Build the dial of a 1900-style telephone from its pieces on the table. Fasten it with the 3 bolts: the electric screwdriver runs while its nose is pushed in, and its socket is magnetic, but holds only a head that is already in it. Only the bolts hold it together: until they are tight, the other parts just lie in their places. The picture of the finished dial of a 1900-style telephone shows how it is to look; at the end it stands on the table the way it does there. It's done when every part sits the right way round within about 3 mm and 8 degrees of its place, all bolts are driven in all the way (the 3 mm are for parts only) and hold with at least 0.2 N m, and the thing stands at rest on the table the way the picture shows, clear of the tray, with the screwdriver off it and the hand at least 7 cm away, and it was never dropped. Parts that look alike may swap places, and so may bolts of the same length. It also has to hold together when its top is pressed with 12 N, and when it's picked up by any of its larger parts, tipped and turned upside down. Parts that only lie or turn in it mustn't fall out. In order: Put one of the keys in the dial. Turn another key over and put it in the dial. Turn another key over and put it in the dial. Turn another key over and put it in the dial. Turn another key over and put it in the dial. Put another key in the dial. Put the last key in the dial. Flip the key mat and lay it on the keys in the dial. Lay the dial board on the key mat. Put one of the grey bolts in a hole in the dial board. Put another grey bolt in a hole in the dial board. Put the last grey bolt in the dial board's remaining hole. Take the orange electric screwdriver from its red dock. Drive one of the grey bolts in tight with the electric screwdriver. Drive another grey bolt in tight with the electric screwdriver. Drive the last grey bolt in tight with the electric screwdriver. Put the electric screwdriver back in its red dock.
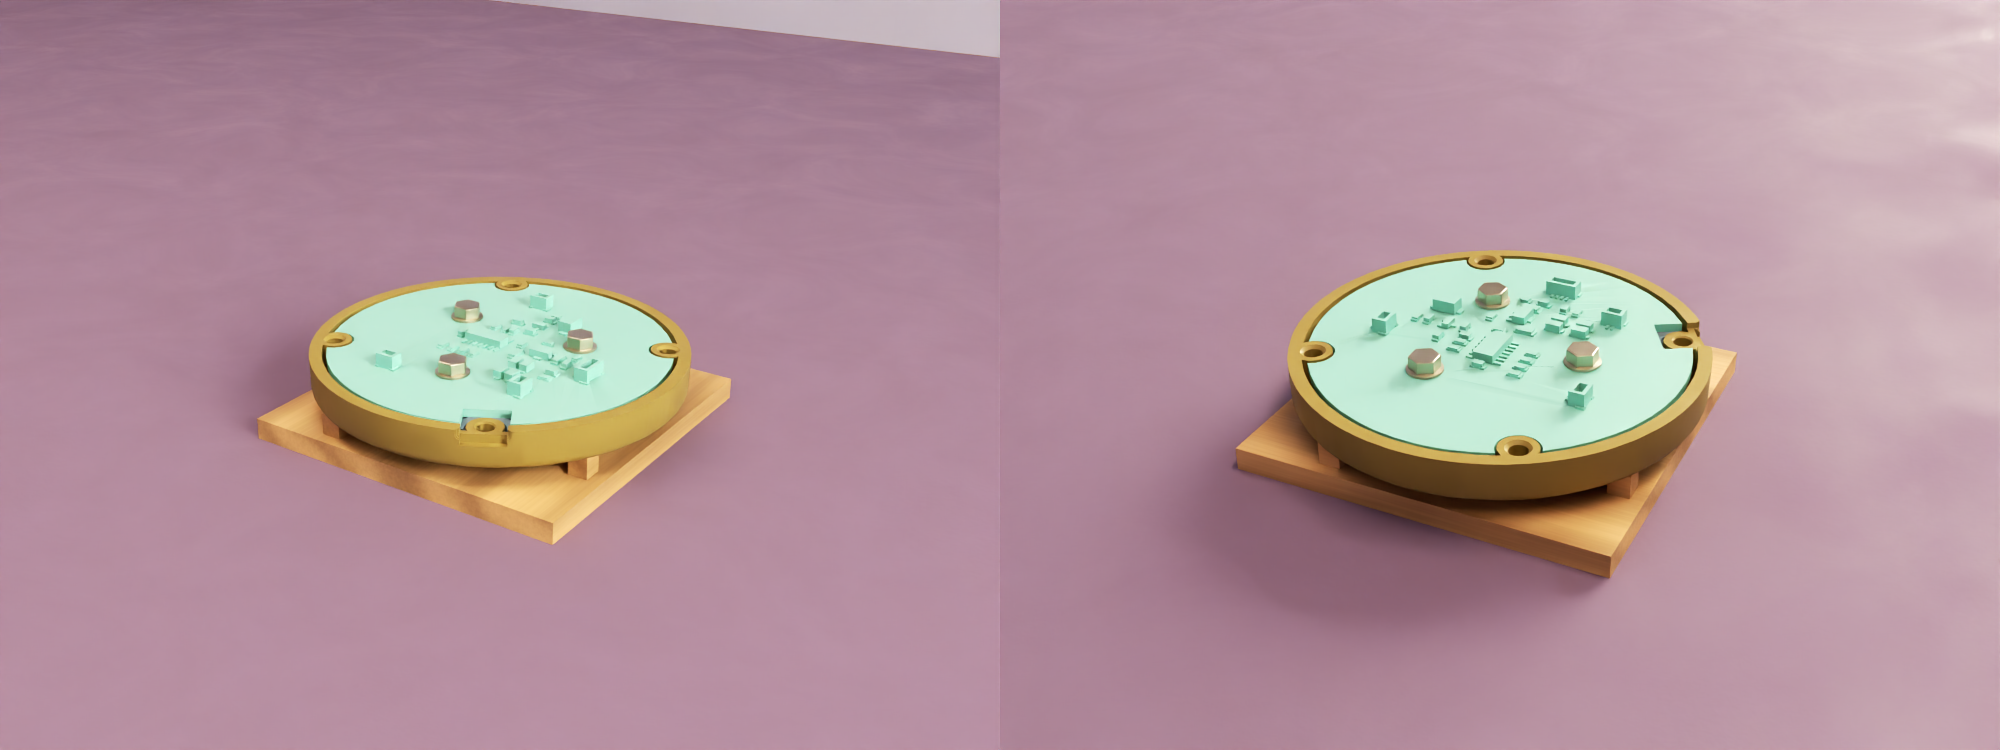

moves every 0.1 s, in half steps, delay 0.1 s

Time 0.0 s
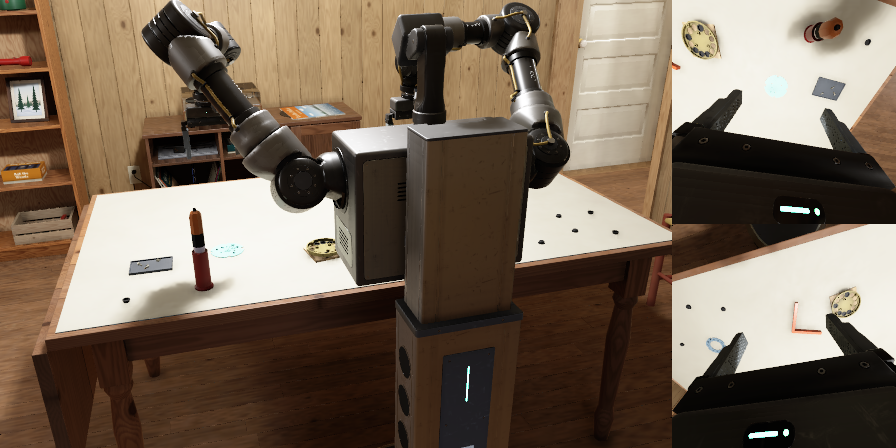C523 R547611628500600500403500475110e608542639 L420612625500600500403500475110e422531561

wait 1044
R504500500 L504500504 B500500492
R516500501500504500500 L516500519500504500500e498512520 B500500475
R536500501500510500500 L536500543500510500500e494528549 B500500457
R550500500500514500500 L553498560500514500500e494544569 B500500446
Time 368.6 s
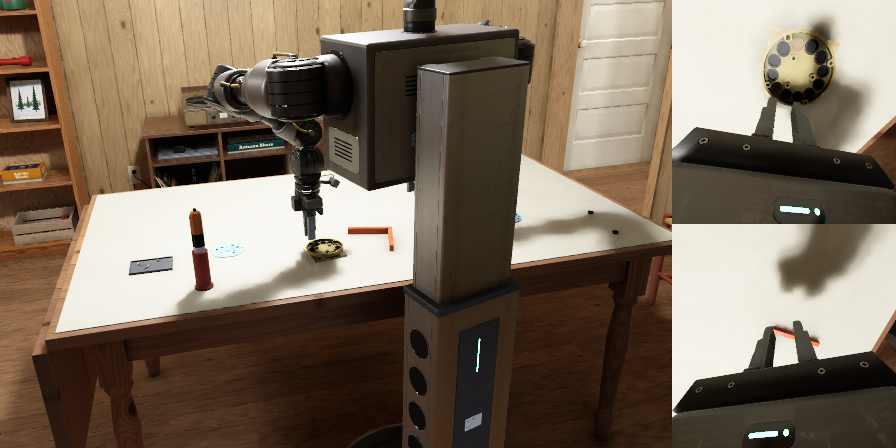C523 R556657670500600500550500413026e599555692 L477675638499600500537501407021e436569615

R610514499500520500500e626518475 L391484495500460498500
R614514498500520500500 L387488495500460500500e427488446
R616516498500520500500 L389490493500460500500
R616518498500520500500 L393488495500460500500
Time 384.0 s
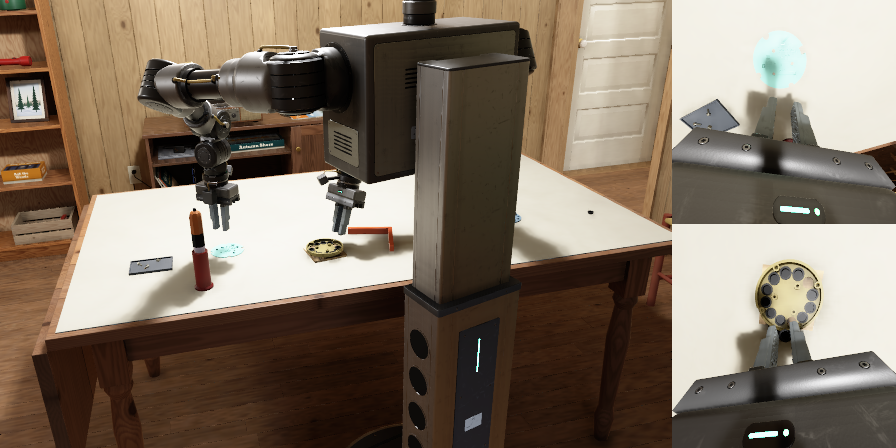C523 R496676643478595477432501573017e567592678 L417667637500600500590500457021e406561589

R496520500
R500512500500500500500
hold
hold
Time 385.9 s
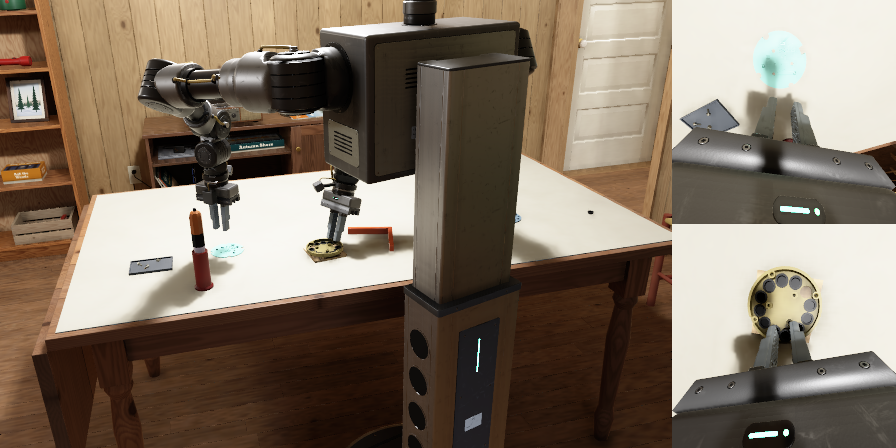C523 R494680643477595477430500571017e565594676 L417667637500600500590500457021e406561589

R500508498
R500508500
R500506500
R500506500
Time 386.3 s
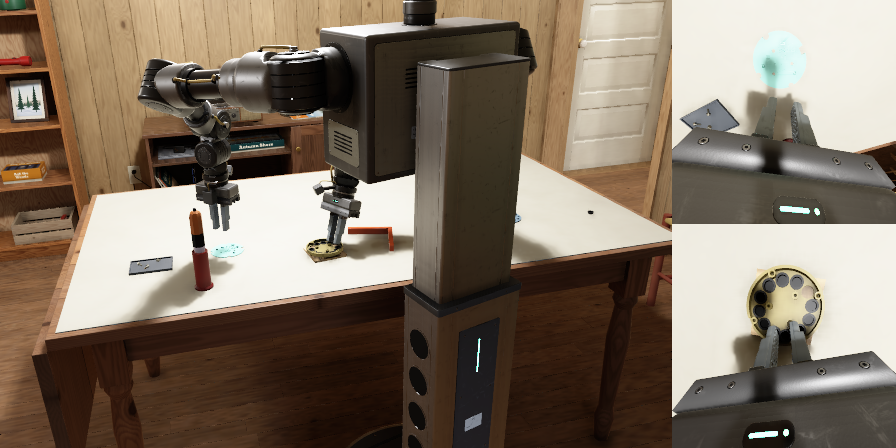C523 R494682643477595477430501571017e565595675 L417667637500600500590500457021e406561589

R500504500
hold
R498502502
hold
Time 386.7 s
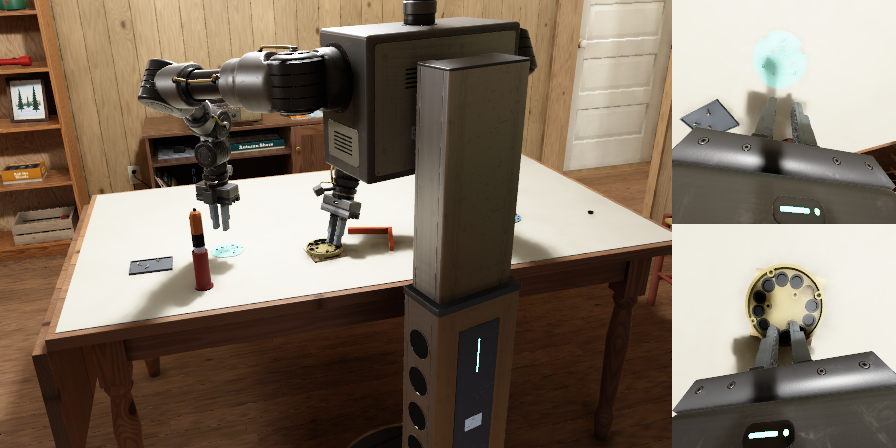C523 R494683643477595477430500571017e565596675 L417667637500600500590500457021e406561589

R500504500
hold
hold
R500500500
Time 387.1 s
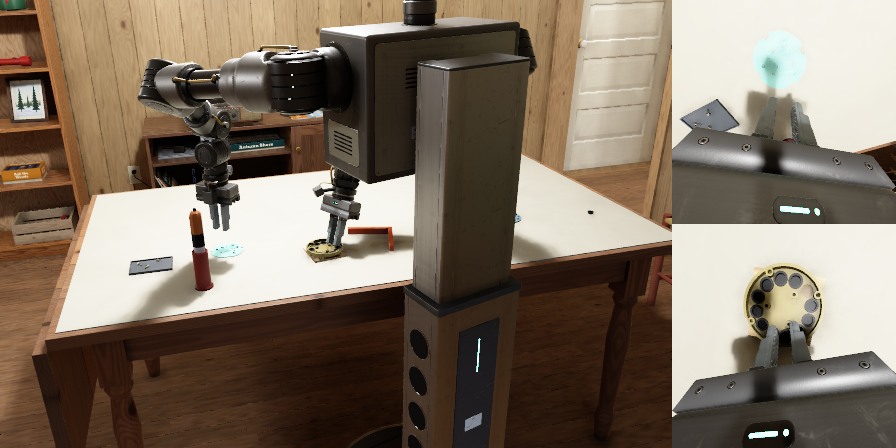C523 R494684643477595477430500571017e565596675 L417667637500600500590500457021e406561589

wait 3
R500500500500500500514
R500500500500500500504
hold
hold
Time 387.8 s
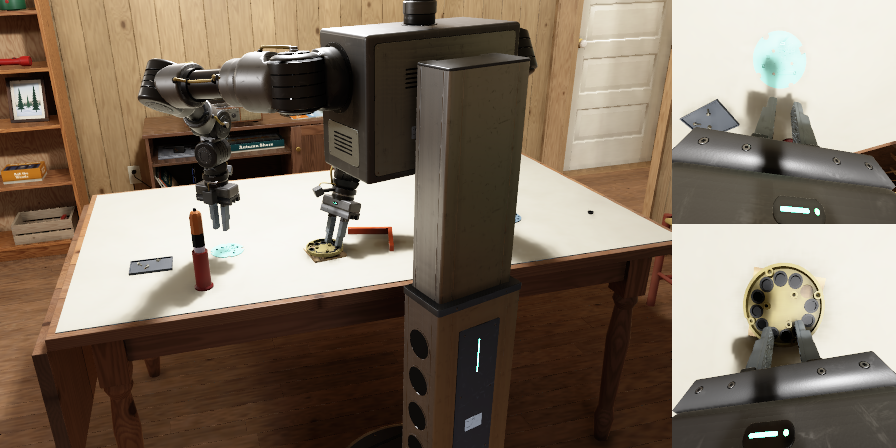C523 R494684643477595477430500571029e565596675 L417667637500600500590500457021e406561589

hold
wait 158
R500488500
R500472500500500500505
R510456503498504498500
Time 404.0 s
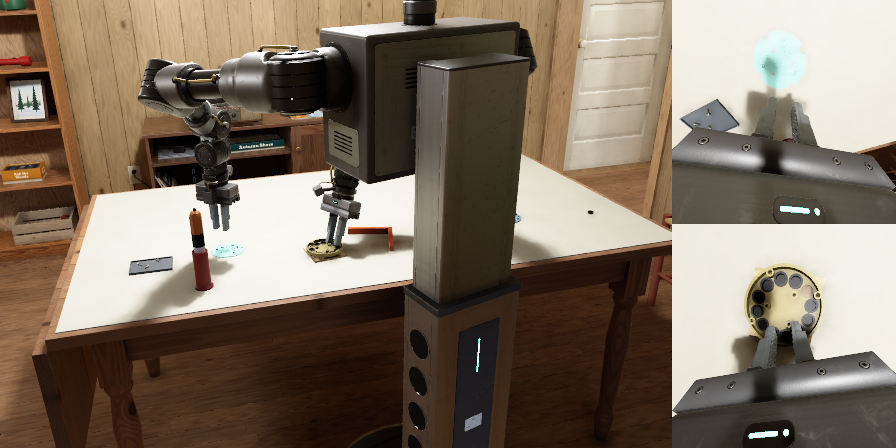C523 R494682643477595477430500571021e565596675 L417667637500600500590500457021e406561589

R527452506498512496500
R557464515495528490500
R586482525493544487500
R605496529491552485500
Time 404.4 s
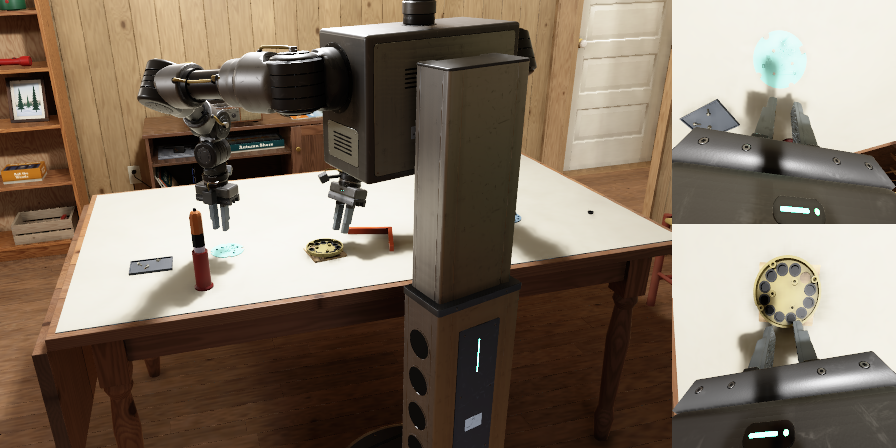C523 R501674645478595478440505580026e570592679 L417667637500600500590500457021e406561589

R611500531491556483500
R611500531491556483500
R611502529493556483500
R609500529493556485500
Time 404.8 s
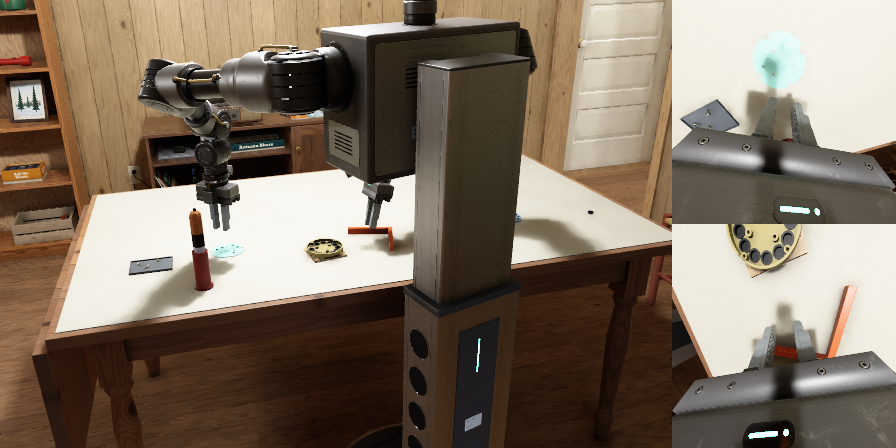C523 R523674651481596480476515596026e590592682 L417667637500600500590500457021e406561589

R609500529493556485500
R611502531495556484500
R611502531495556486500
R611500529495556486500
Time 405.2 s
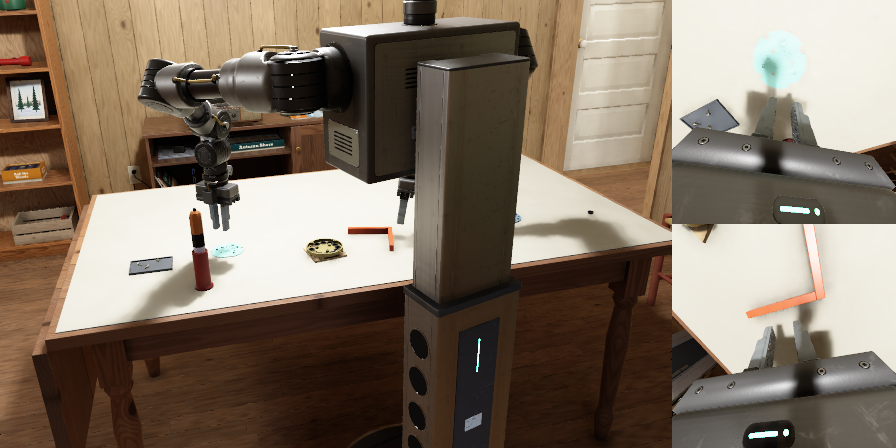C523 R545674657484597483516520597026e611590682 L417667637500600500590500457021e406561589

R611500529495558486500
R611500531495558486500e595466478
R611500531495556486500
R611498533497556488500
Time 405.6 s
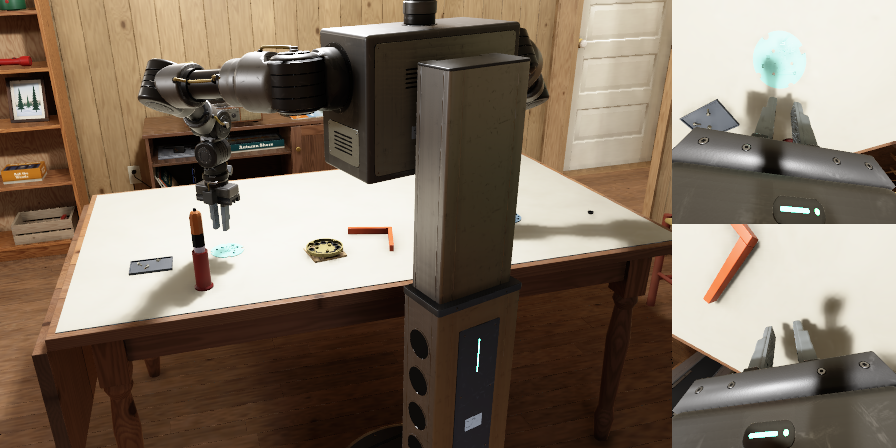C523 R567674663486598486554520582026e631585678 L417667637500600500590500457021e406561589

R611500531497556488500
R611500531497558488500
R611500531497558488500
R609500531499558490500
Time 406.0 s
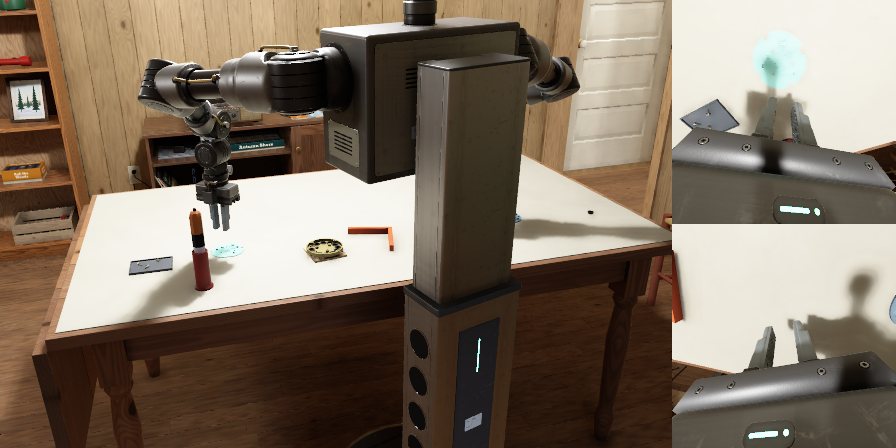C523 R589674669489599488583516554026e648578671 L417667637500600500590500457021e406561589

R609500529499558490500
R613500529499558490500
R613500531499558490500
R611500531499558492500
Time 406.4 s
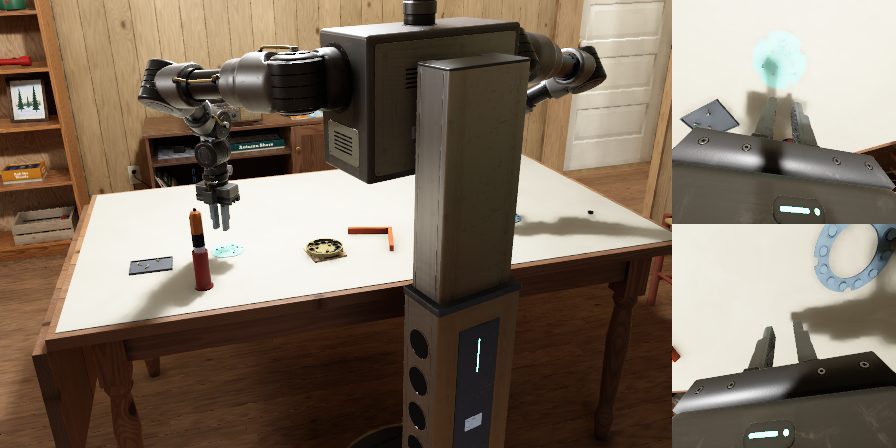C523 R611674675492599491598510516026e661571662 L417667637500600500590500457021e406561589

R609498531499558492500
R609498531501558492500
R611498533501558492500
R613500531501558492500
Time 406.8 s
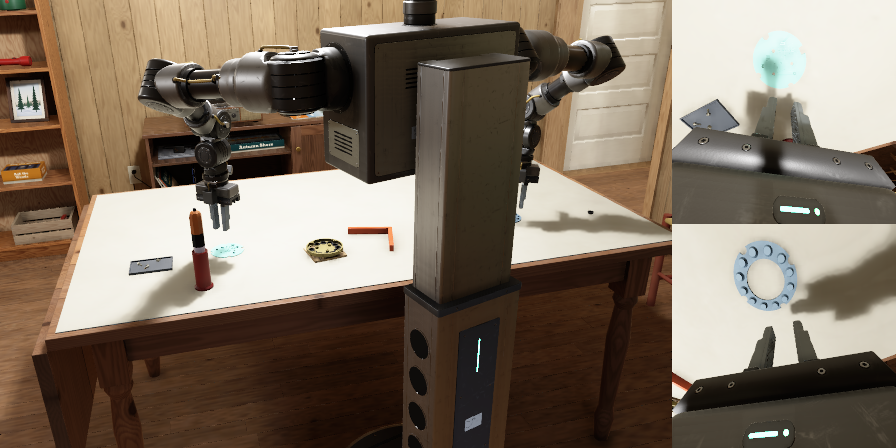C523 R633674682494600494597504476026e669564655 L417667637500600500590500457021e406561589

R613500531501558494500
R613500531503558494500
R607498531503558494500
R601500528503556494500
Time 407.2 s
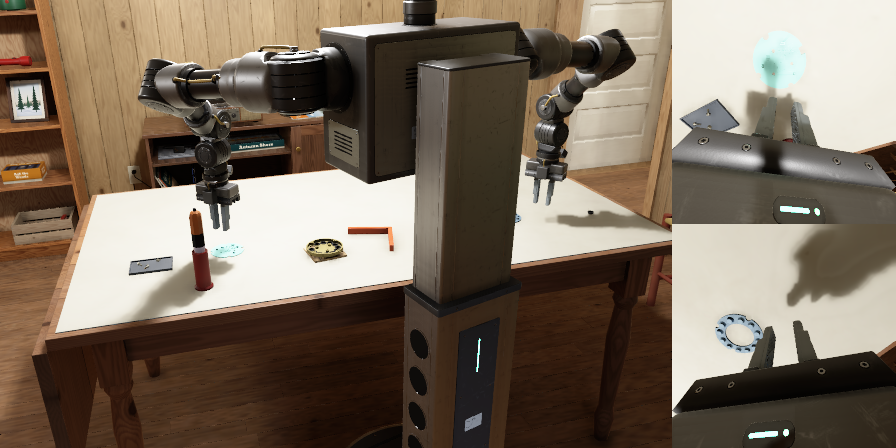C523 R656674688496600497580501440026e673560651 L417667637500600500590500457021e406561589

R591502527504550496500
R580508521502542496500
R564512517502534496500
R543518510502522496500
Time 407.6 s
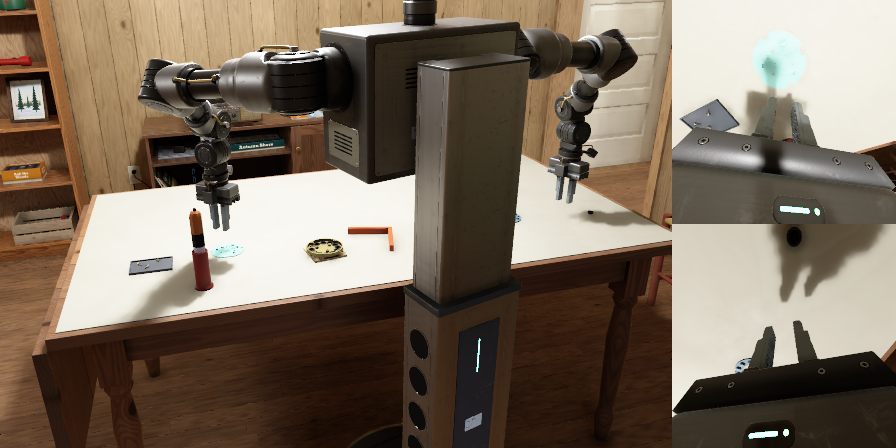C523 R673675693499600499556500417026e673560650 L417667637500600500590500457021e406561589

R523522506502510498500
R506518501
R500510500
hold
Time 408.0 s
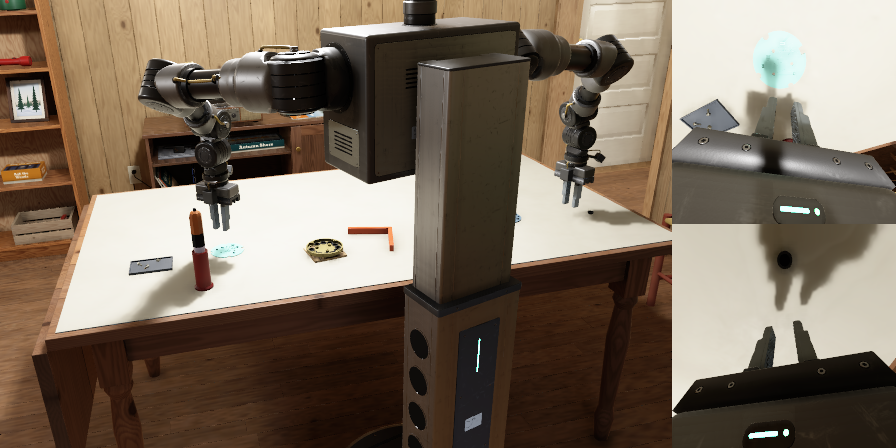C523 R677679694500600500550500413026e672563651 L417667637500600500590500457021e406561589

hold
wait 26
R502500500500506500500
R508502501500516500500
R514504503500528500500
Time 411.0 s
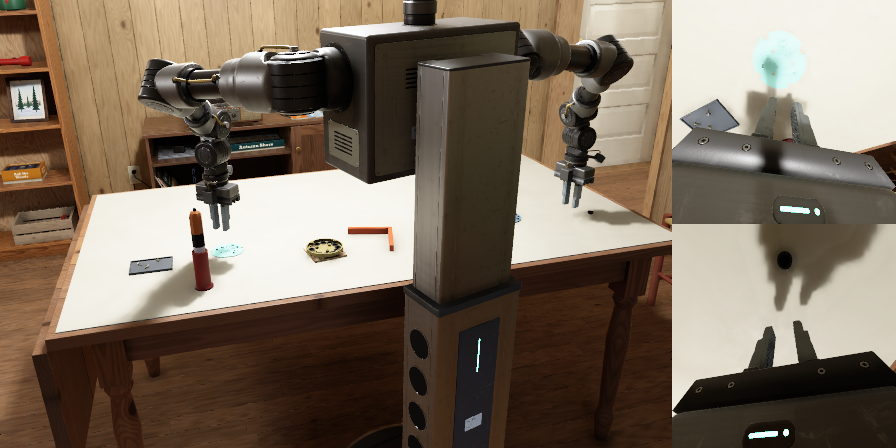C523 R678679694500600500549500413026e672563651 L417667637500600500590500457021e406561589

R520506504500540500500
R527508506500552500500
R531508507500562500500
R535510507500568500500
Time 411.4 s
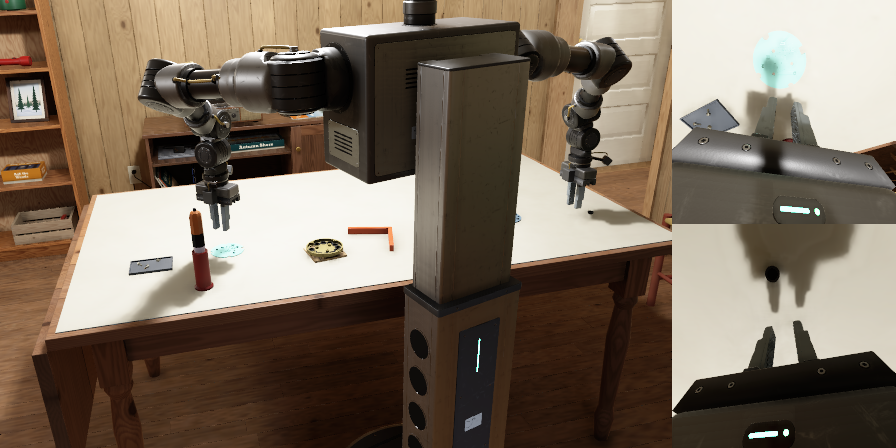C523 R682681695500600500520500402026e671566652 L417667637500600500590500457021e406561589

R537510507500570500500
R537510505500570500500e489518511
R537508507500570500500
R533508509500566500500
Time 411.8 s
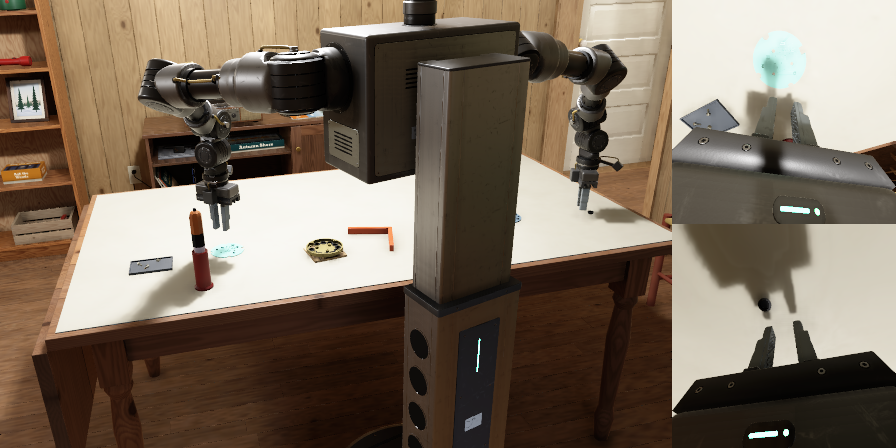C523 R689682696500600499478499403026e669569653 L417667637500600500590500457021e406561589

R531508505500560498500
R528506504500550498500
R522504504500542500500
R518504502500532500500
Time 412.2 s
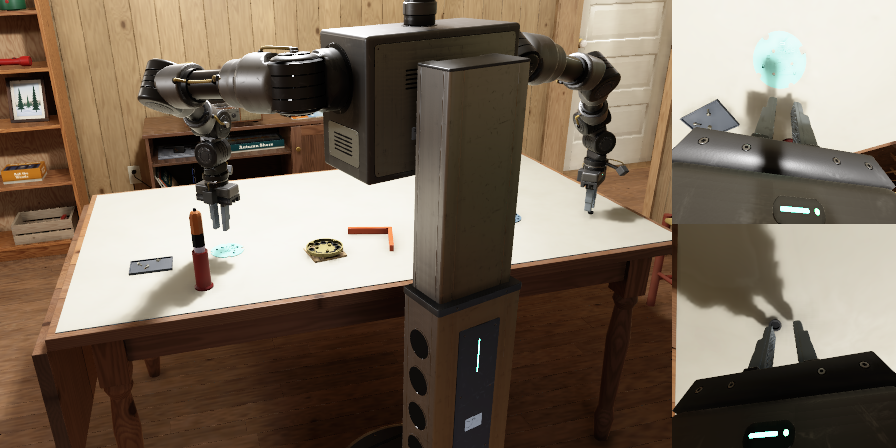C523 R695684697500600500440500420026e666574655 L417667637500600500590500457021e406561589

R512504503500524500500
R508502501500514500500
R502500500500508500500
hold
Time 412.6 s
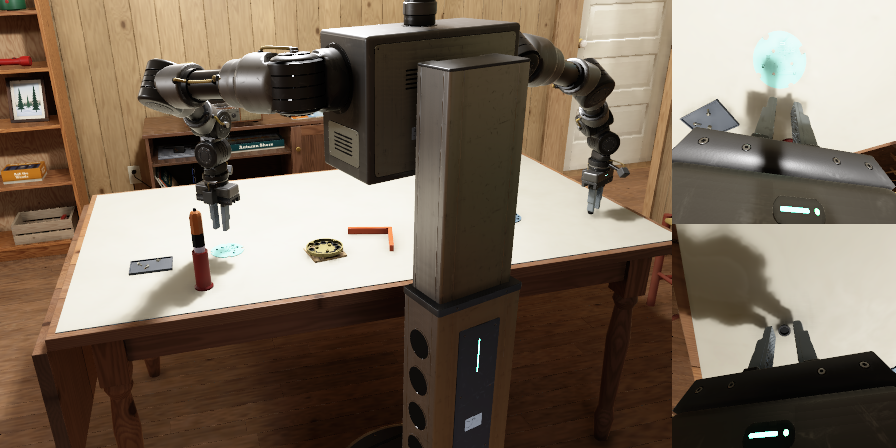C523 R698685698499600500426499432026e664578656 L417667637500600500590500457021e406561589

hold
R500500500
hold
hold
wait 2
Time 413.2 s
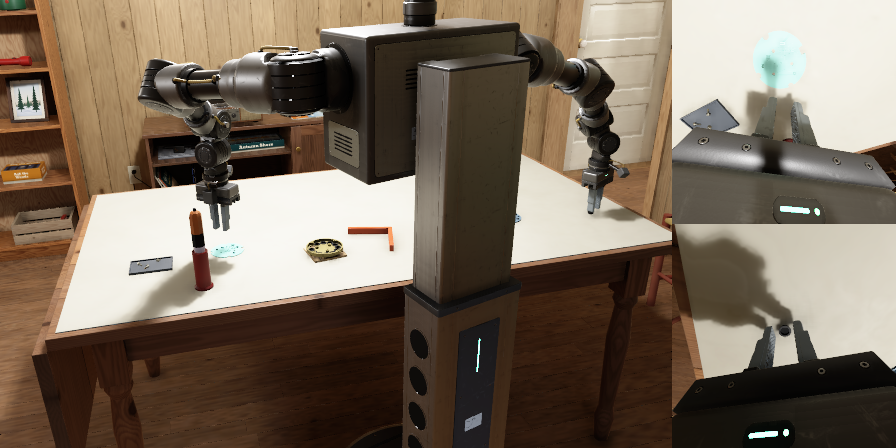C523 R698685698500600500426499433026e664578656 L417667637500600500590500457021e406561589

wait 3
R500502500
R502510500
R502514500
R500514500
R500510498
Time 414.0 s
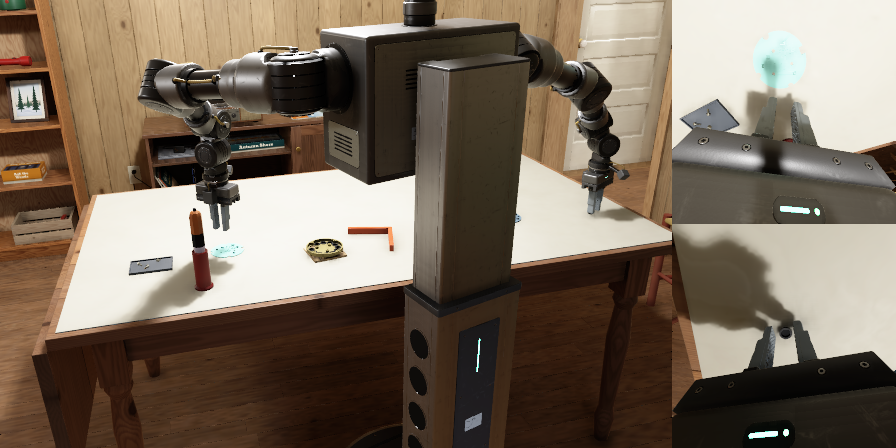C523 R698686698500600500426499433026e663580657 L417667637500600500590500457021e406561589

hold
hold
hold
hold
hold
